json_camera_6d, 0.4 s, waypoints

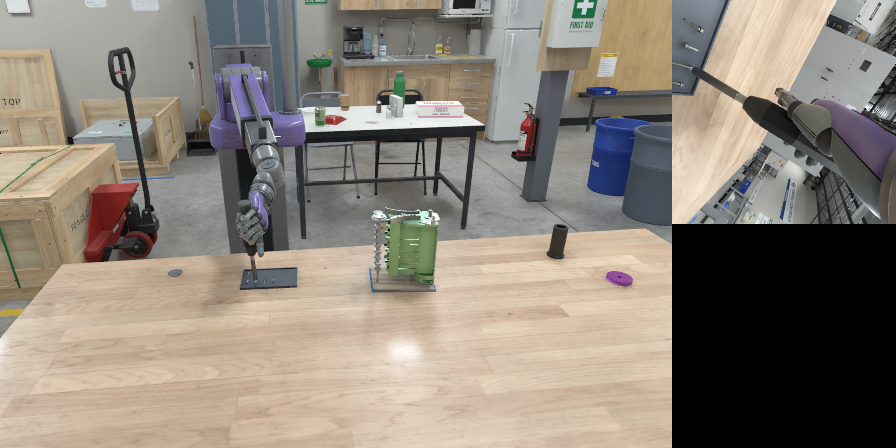R -252 36 1135, -75 55 -36, 63 43 -65, 0, tips 66 96 79, 21 45 89, 5 36 83, -11 33 78, -28 41 74. Base. Camera 659, -1 -91 -42
{"arm": {"position": [-0.252, 0.036, 1.135], "rotation": [0.203, 0.716, 0.669, 0.628, 0.429, -0.649], "gripper": 0.000, "thumb": [0.066, 0.096, 0.079], "index": [0.021, 0.045, 0.089], "middle": [0.005, 0.036, 0.083], "ring": [-0.011, 0.033, 0.078], "little": [-0.028, 0.041, 0.074]}, "base": [0.000, 0.000, 0.000]}

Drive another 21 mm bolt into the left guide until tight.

{"arm": {"position": [-0.251, 0.039, 1.137], "rotation": [0.204, 0.716, 0.668, 0.628, 0.428, -0.650], "gripper": 0.000, "thumb": [0.064, 0.096, 0.080], "index": [0.021, 0.043, 0.085], "middle": [0.005, 0.036, 0.079], "ring": [-0.011, 0.032, 0.074], "little": [-0.028, 0.041, 0.072]}, "base": [0.000, 0.000, 0.000]}
